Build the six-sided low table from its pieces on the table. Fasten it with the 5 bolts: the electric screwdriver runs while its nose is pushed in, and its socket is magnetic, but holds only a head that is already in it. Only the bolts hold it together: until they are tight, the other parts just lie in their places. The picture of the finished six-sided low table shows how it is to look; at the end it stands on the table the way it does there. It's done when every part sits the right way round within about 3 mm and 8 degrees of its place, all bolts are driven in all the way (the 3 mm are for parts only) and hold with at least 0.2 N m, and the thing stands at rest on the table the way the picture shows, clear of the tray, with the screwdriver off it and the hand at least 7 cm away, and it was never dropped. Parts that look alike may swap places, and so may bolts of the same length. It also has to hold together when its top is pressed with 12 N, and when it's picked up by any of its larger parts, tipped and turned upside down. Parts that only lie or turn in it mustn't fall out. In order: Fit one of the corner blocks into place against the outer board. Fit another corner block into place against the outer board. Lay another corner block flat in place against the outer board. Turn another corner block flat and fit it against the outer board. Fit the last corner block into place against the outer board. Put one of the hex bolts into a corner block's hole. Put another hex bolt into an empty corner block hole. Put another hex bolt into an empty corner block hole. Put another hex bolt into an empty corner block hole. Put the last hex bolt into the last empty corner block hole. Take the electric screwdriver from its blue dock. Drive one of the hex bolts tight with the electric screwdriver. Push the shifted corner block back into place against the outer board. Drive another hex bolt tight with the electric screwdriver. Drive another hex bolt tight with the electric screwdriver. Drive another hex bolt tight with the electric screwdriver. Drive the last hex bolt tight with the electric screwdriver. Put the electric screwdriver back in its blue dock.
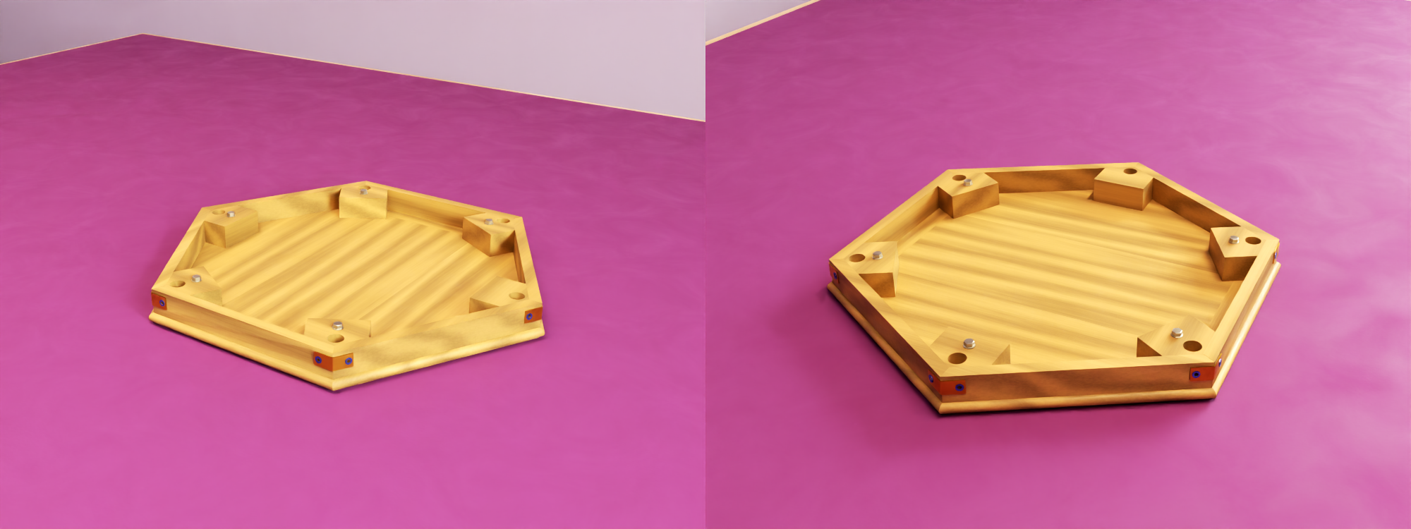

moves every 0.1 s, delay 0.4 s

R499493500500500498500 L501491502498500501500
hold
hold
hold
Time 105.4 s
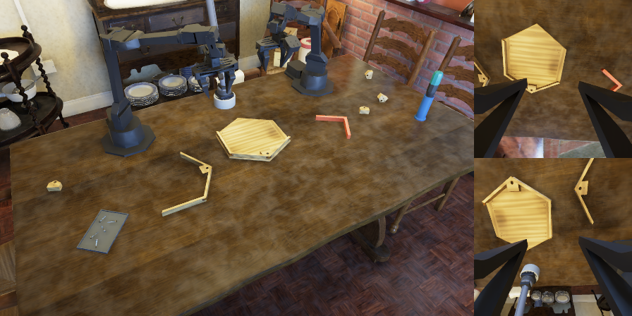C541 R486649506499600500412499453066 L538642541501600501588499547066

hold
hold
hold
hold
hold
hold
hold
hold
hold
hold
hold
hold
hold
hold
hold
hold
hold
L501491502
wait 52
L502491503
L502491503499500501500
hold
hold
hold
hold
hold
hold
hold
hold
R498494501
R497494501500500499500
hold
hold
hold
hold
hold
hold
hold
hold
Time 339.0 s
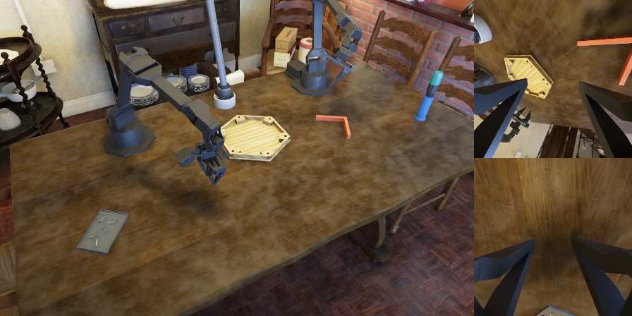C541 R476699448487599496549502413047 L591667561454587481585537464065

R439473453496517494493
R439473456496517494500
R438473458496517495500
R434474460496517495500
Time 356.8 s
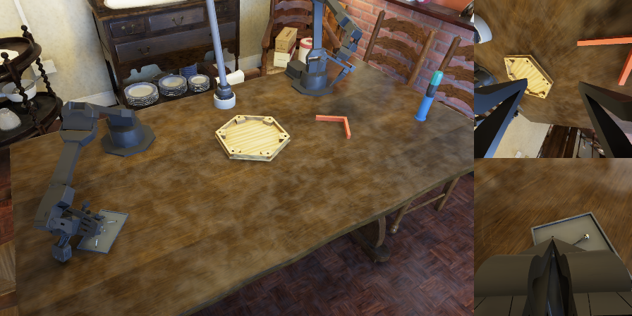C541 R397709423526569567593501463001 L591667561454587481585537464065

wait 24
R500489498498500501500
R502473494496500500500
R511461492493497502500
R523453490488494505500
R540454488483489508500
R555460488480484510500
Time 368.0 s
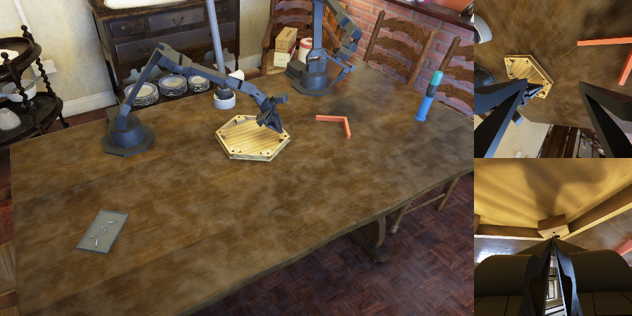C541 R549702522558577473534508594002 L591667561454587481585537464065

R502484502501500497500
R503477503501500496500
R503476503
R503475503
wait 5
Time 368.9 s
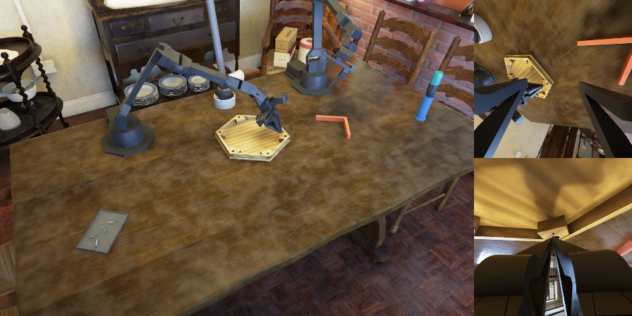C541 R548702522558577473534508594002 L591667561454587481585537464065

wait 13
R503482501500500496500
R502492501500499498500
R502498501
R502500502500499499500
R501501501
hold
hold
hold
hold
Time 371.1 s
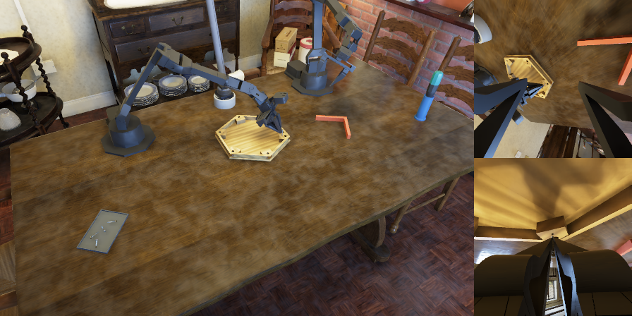C541 R548703522558577473533508594002 L591667561454587481585537463065

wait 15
R501496501
R502497502
R502498502
hold
hold
hold
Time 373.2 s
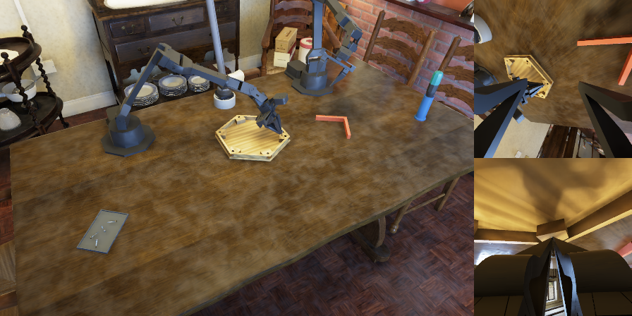C541 R548703522558577473533508594002 L591667561454587481585537463065

hold
hold
hold
hold
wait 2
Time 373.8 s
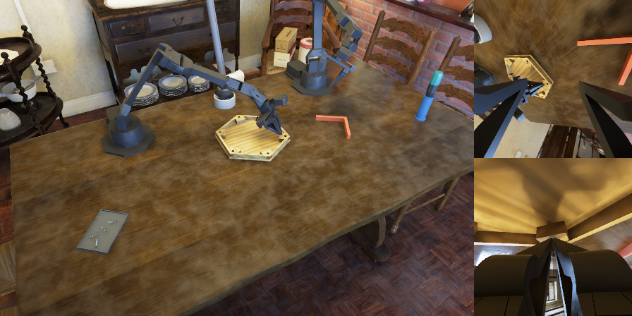C541 R548704522557577473533508594002 L591667561454587481585537463065

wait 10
R502495502
R503497502
hold
hold
R503496502500499498514
R502495502500499498509
hold
hold
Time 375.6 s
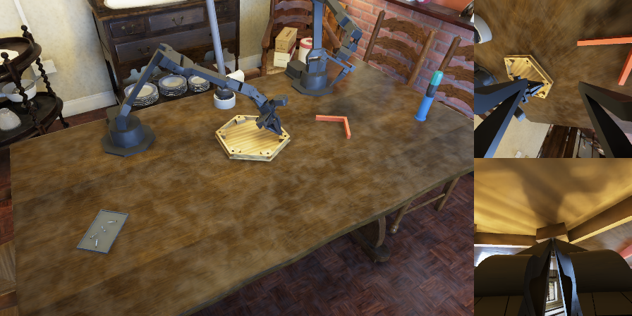C541 R548705522557577473534508594002 L591667561454587481585537463065

hold
hold
hold
hold
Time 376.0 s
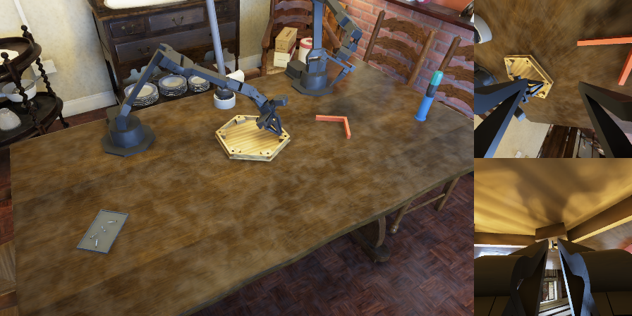C541 R549705522558577473533508594011 L591667561454587481586537463065

hold
hold
hold
R501495501500500499500
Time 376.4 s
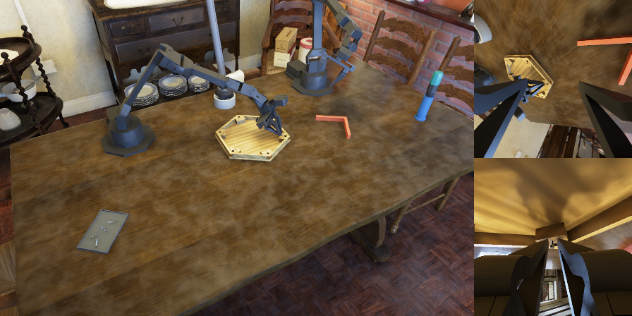C541 R549705522558577473533508594011 L591667561454587481586537463065

hold
hold
hold
hold
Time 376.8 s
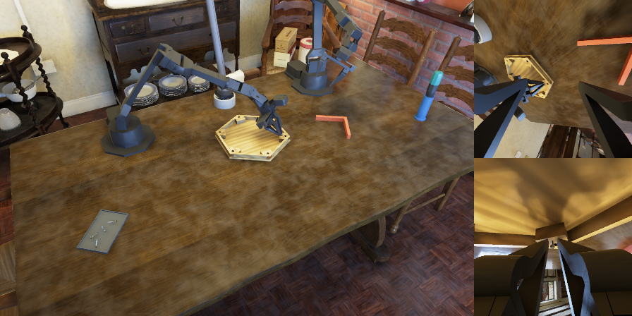C541 R549705522558577473533508594011 L591667561454587481586537463065

hold
hold
hold
hold
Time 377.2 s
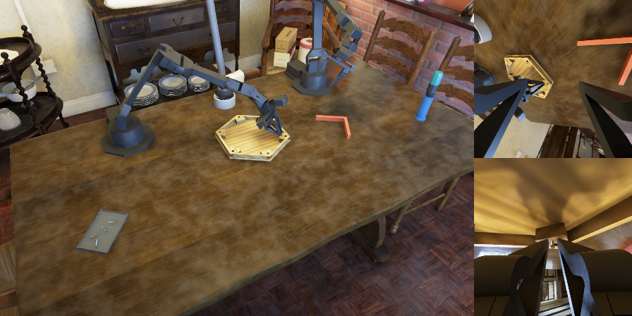C541 R549705522558577473533508594011 L591667561454587481586537463065

hold
hold
hold
hold
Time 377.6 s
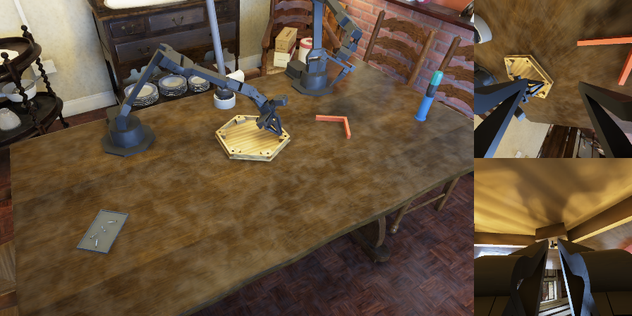C541 R549705522558577473533508594011 L591667561454587481586537463065

hold
hold
hold
hold
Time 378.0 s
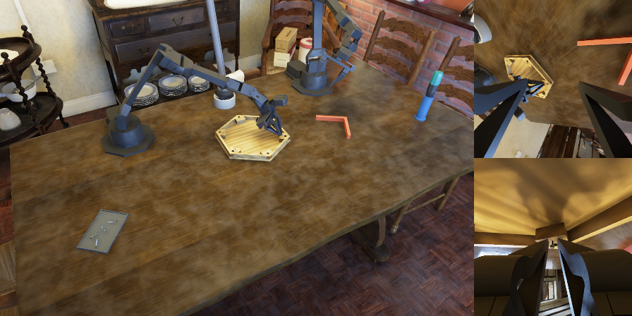C541 R549705522558577473533508594011 L591667561454587481586537463065

hold
hold
hold
hold
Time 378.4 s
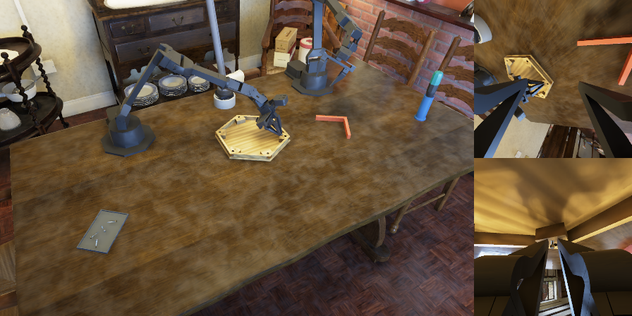C541 R549705522558577473533508594011 L591667561454587481586537463065

hold
hold
hold
hold
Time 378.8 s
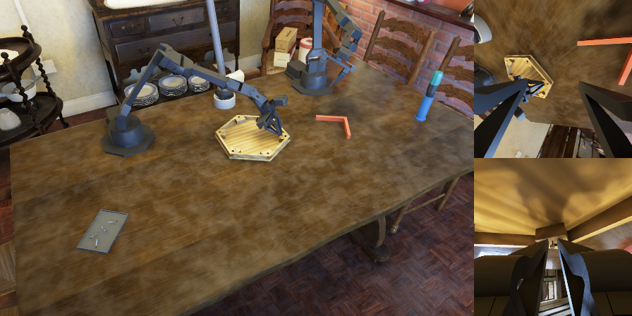C541 R549705522558577473533508594011 L591667561454587481586537463065

hold
hold
hold
hold
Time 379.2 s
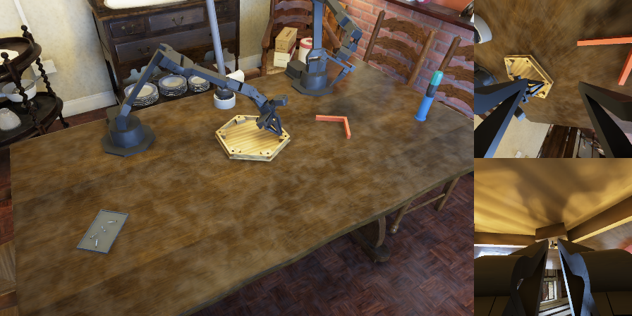C541 R549705522558577473533508594011 L591667561454587481586537463065

hold
hold
hold
hold
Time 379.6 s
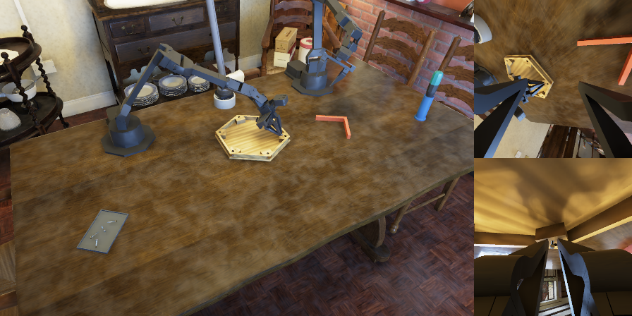C541 R549705522558577473533508594011 L591667561454587481586537463065

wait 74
R501493502
R499479503501500497500
R496463505501500496500
R493448506501501496500
R491436503502503495500
R491438488506512493500
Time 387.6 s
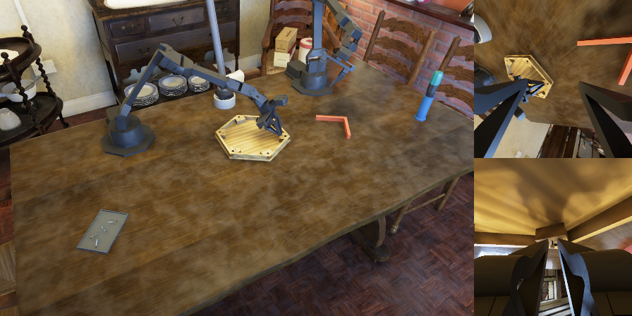C541 R549705522558577473533508594011 L591667561454587481586537463065

R488451470510522492500
R486466455513531491500
R484475447513534491500
R483478446513535491500
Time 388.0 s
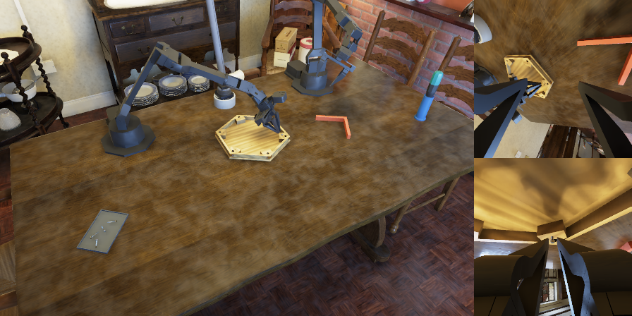C541 R546698523557577473535508593011 L591667561454587481586537463065

R482479447512535490500
R481478447511535489500
R480478447511535489500
R480477448510535488500
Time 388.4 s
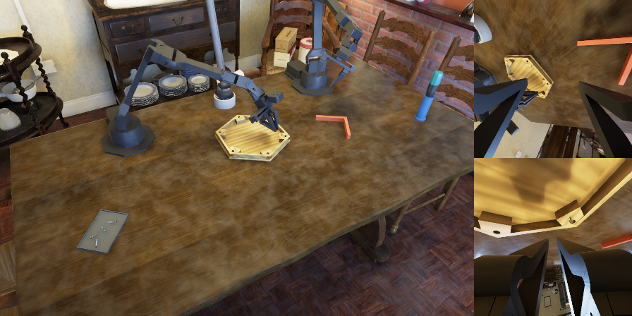C541 R542695512551579466562494578011 L591667561454587481586537463065

R479477450509535488500
R478478452509536487500
R477480453508536487500
R475480453507536487500
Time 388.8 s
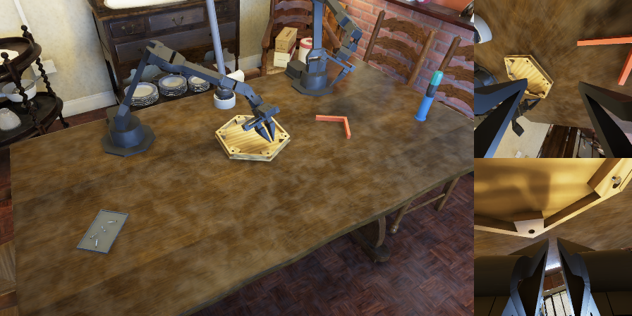C541 R535696496542581458585481548011 L591667561454587481586537463065

R474479454506536487500
R473479455505536487500
R473479456504536486500
R471480456504536486500
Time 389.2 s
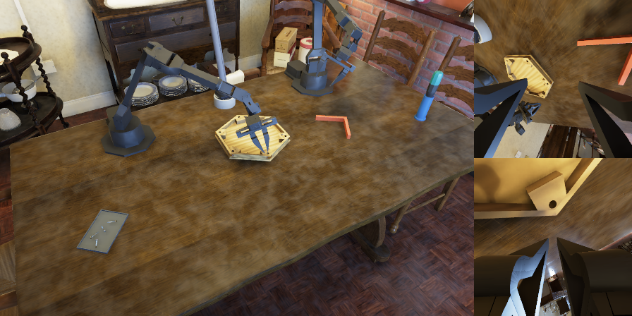C541 R529697482532582452595469510011 L591667561454587481586537463065

R470480457503536486500
R469480458502536485500
R468480459501536485500
R467481461500535485500
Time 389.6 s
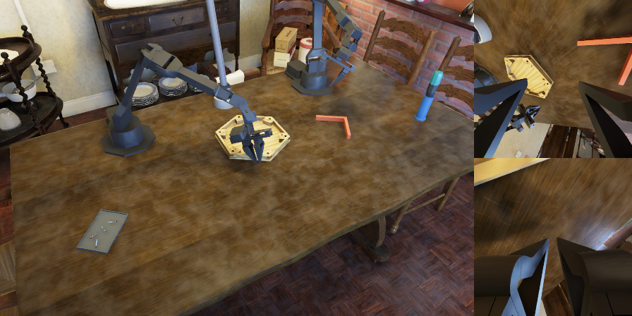C541 R520698469520583448587460471011 L591667561454587481586537463065

R466481463499535485500
R465480464499536486500
R466479465498536485500
R464479466497536485500
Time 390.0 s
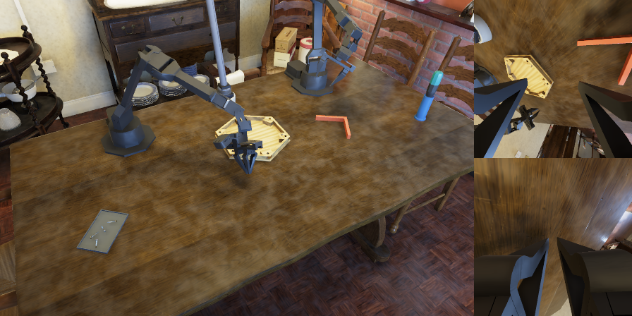C541 R510699458509583445564453439011 L591667561454587481586537463065

R464480468496536485500
R462480469495536486500
R461480469494536486500
R460479469493536486500
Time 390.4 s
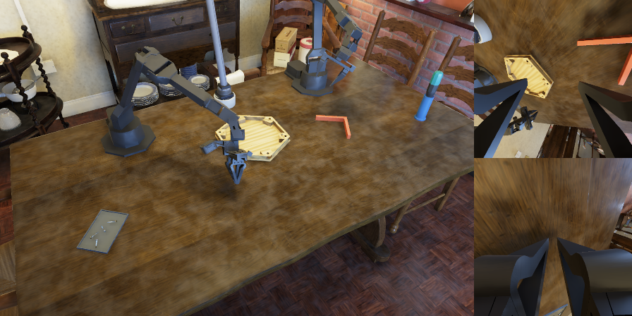C541 R500700448497583444530448420011 L591667561454587481586537463065

R459478469492536486500
R459477471492536486500
R458477473491536487500
R459477475490535487500
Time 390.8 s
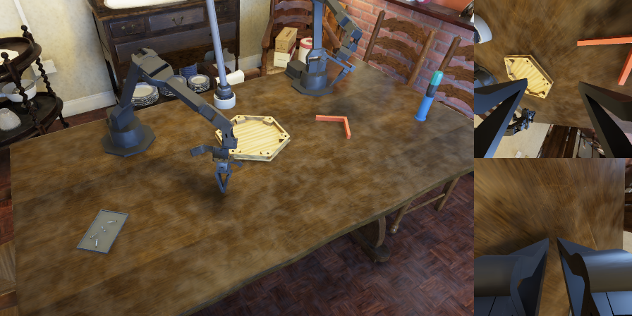C541 R488700439485582445491444418011 L591667561454587481586537463065

R458478477489535487500
R458479478488535488500
R457480479487536488500
R457481480487535488500
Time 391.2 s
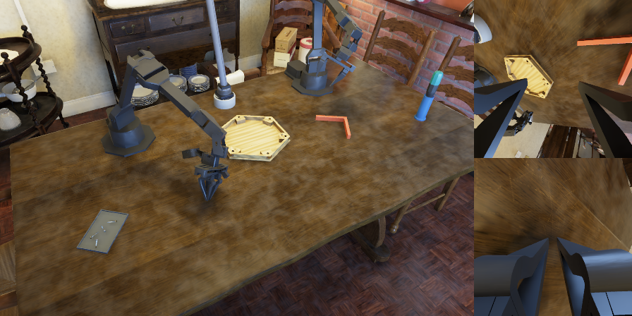C541 R476700431474581448455442432011 L591667561454587481586537463065

R456481482486535489500
R457482484486535490500
R457481486485535490500
R457481487484535491500
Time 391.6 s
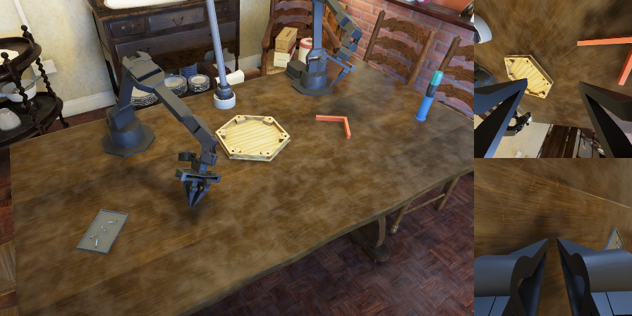C541 R463700425463579452428443461011 L591667561454587481586537463065

R456480488483535491500
R455479489483534492500
R455479491482534493500
R456478492481534493500
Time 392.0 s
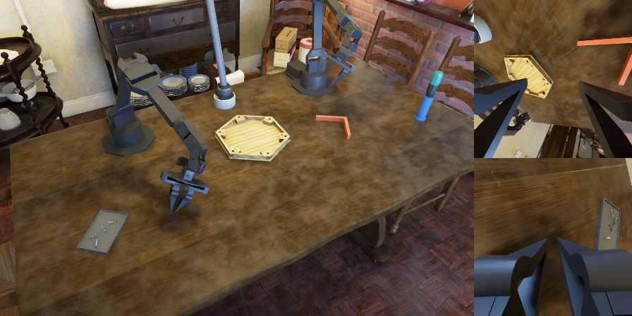C541 R450700421453577458415447499011 L591667561454587481586537463065

R457477494481534494500
R457477495480534494500
R456477495480533495500
R455477495479533496500
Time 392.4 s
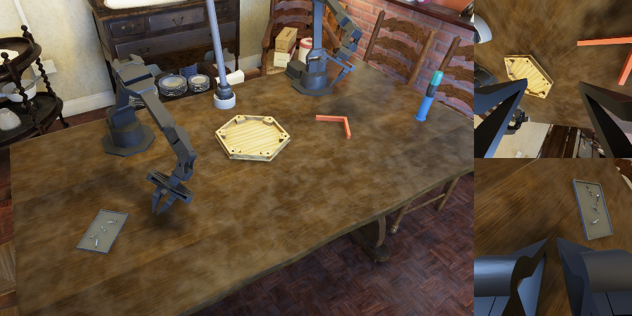C541 R437699419443575465419456538011 L591667561454587481586537463065

R455477496478533497500
R456477498478533497500
R458479500478532498500
R462488502481529500500
